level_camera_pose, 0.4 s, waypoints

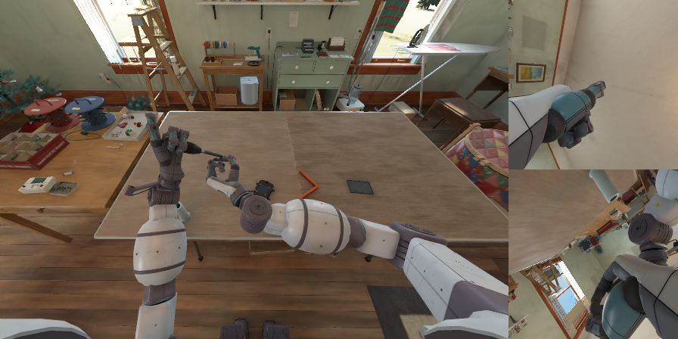R -113 435 430, -5 -29 96, -96 29 4, 0, tips 25 50 132, 28 67 134, 9 54 83. L -181 274 335, 64 -71 -29, 4 42 -91, 0, tips 87 -116 98, 31 -47 93, 7 -45 86. Base. Head 0 50. Camera 1492, 0 77 64, 100 0 0
R472609357495471596404529504000t500500500i500500500m500500500 L455568334564429471504542409000t500500500i500500500m500500500 B500500500 E500500

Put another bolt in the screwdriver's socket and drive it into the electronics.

R471608357496471596407536507001t499504498i501497498m500501497 L455568334564429470504542409000t496498500i501500495m500499495 E500501
